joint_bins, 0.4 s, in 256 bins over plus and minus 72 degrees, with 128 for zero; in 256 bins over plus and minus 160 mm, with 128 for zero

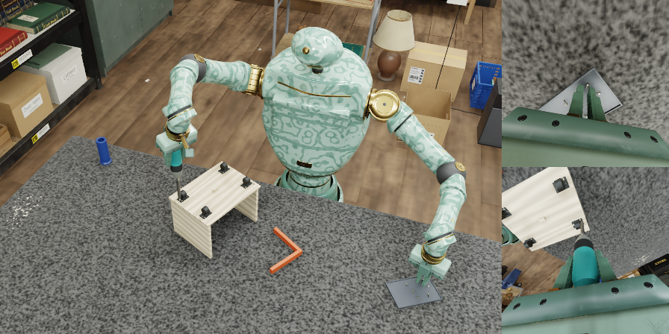R joints 139 26 -125 57 -113 134 -88, 592 -311 1101, -13 -22 -97, 86 -51 0, 37. L joints 53 59 -39 79 103 -112 26, 521 481 777, 0 0 -100, 33 94 0, 9. Torso joints 230. Base. Camera 1602 268 2087, -71 -24 -66, -33 94 2

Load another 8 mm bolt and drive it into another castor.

128 128 128 129 128 128 129 0 128 128 128 128 127 128 128 0 128 128 128 128
